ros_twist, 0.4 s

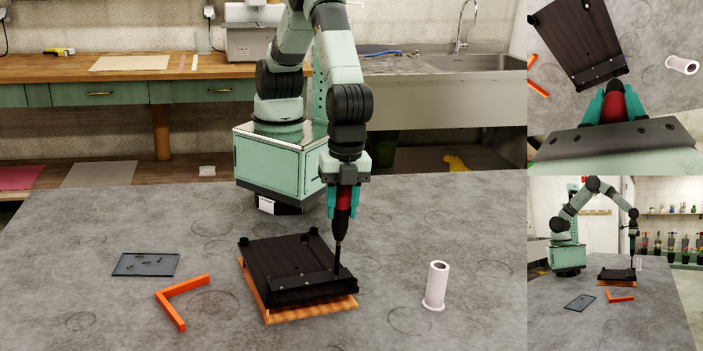R 330 385 230, -1 -1 -100, -68 74 0, 34. Camera 1141 840 712, -71 -58 -40, -63 78 0

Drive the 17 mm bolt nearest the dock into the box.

twist: {linear: {x: -0.004, y: 0.001, z: -0.004}, angular: {x: 0.00, y: -0.02, z: 0.00}}
gripper: {position: 0.000}
